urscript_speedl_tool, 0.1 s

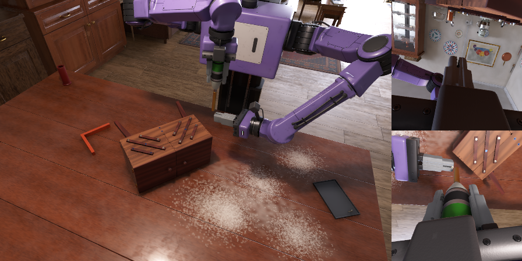R 76 403 663, -1 100 -1, -99 -1 12, 37. L 94 555 654, -87 14 47, -47 0 -88, 2. Base. Camera 785, 2 69 73, 100 -3 0

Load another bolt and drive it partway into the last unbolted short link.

speedl(in_tool([0.000, 0.000, 0.000, 0.00, 0.00, 0.00]), a=5) # right
rq_move(182) # right
speedl(in_tool([-0.004, -0.002, 0.025, 0.00, 0.00, 0.00]), a=5) # left
rq_move(255) # left
set_base([0.000, 0.000, 0.00])
